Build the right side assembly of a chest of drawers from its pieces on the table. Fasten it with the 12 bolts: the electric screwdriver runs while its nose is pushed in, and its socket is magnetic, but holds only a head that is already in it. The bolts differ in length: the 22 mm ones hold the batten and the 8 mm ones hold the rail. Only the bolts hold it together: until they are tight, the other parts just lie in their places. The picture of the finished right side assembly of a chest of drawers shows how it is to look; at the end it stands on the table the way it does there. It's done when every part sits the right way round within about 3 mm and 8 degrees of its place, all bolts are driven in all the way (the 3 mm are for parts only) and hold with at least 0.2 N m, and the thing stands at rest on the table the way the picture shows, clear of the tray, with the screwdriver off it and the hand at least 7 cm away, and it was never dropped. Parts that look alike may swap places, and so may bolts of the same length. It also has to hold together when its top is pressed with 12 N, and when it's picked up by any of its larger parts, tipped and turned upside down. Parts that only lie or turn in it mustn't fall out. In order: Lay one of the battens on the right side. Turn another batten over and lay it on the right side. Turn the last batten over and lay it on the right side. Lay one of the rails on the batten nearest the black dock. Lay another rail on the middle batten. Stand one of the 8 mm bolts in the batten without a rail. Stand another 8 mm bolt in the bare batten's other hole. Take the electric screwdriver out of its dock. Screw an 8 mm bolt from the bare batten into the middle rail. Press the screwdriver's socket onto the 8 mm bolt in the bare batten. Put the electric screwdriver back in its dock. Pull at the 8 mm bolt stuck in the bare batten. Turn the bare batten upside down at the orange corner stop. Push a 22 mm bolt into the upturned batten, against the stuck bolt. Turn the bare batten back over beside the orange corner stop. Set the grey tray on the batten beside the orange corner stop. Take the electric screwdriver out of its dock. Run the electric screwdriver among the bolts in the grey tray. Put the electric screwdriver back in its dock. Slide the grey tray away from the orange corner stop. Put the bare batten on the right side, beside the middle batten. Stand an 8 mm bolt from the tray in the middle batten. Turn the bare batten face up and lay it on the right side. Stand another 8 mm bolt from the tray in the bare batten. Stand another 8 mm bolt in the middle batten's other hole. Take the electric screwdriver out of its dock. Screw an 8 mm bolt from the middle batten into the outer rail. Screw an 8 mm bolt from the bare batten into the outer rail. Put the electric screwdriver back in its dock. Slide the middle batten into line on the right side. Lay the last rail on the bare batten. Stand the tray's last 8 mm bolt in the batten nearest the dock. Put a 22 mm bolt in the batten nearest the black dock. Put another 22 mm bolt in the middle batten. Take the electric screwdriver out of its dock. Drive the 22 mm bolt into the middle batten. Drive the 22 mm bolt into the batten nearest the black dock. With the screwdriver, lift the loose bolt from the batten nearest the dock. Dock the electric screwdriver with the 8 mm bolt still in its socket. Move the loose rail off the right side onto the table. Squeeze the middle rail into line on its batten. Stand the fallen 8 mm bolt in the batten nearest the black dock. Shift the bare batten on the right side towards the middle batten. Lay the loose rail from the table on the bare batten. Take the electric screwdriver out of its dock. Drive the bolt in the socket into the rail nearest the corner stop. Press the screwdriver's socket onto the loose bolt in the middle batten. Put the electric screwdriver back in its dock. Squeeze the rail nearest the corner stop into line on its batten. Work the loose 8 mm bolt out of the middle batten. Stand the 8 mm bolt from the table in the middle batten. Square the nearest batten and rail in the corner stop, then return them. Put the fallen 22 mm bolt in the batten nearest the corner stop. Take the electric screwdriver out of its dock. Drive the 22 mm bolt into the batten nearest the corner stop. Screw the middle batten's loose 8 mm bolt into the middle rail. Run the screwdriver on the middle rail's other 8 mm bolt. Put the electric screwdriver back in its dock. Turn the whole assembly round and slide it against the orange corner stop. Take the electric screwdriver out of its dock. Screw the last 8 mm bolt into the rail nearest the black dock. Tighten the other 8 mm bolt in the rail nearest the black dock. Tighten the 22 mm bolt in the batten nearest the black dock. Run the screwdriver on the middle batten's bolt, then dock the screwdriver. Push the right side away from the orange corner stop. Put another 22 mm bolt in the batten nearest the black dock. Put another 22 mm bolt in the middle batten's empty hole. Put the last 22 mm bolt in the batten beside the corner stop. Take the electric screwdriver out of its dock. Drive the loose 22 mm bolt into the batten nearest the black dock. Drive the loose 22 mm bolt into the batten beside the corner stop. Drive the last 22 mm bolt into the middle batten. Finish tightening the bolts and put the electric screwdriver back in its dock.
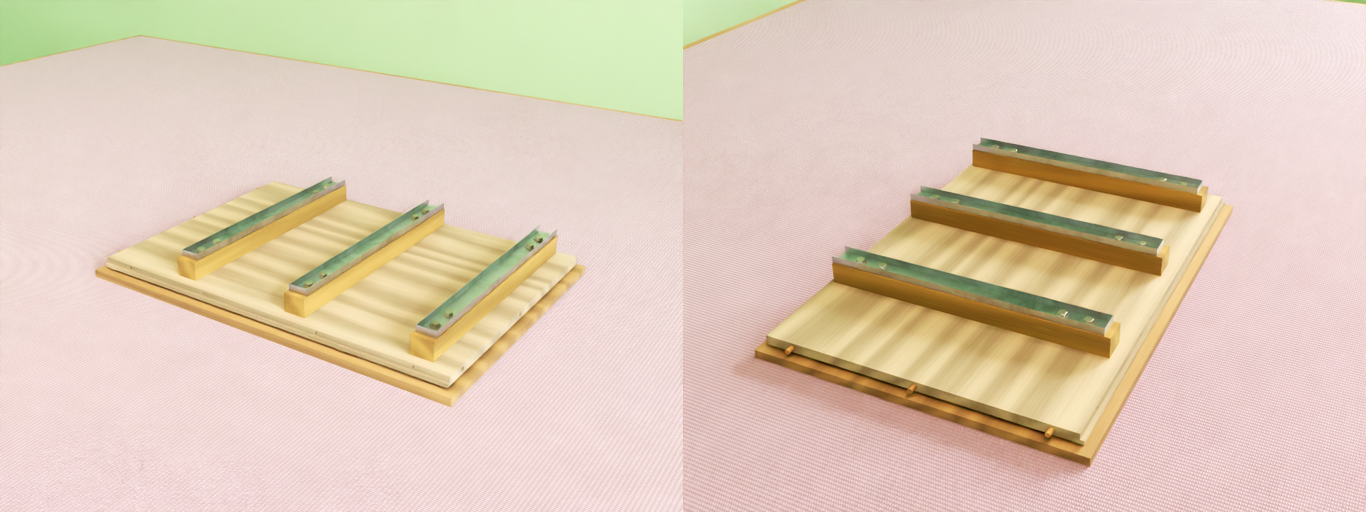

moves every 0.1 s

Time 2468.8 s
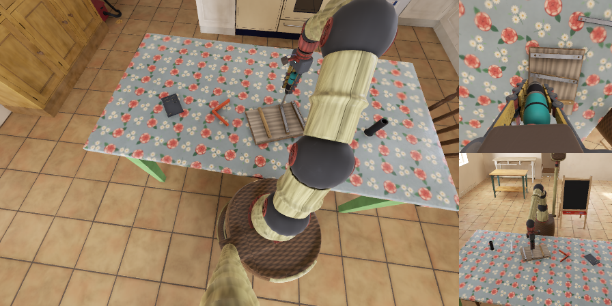C566 R575672415498600498531499405034e556551328

R497501498
R499500498
R500500499
R500499499
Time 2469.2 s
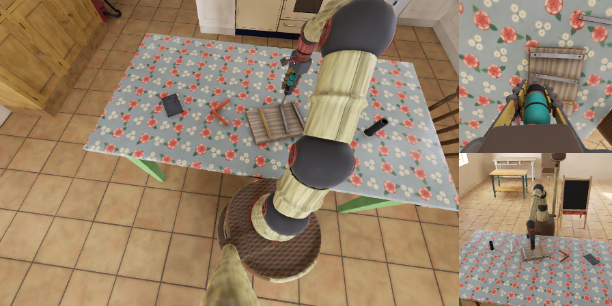C566 R575674415498600498531499405034e556552328

R499499499
R499498499
R499499499
hold
